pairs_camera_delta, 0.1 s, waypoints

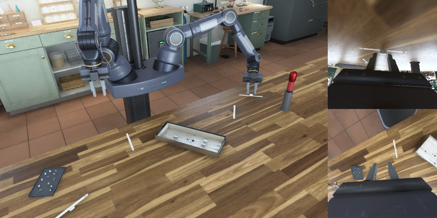R -275 -69 1020, 5 85 53, 99 -12 11, 30. L 536 -100 1459, -15 97 -20, 96 9 -25, 30. Base. Camera 742, -6 -85 -53

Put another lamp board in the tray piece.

R: position x=+0 y=+0 z=+0 rotation rx=-0.1 ry=+0.4 rz=+0.1 | L: position x=-2 y=+2 z=+0 rotation rx=+27.9 ry=+2.7 rz=-7.3 | base forward=+0 left=-1 turn_left=+0.0
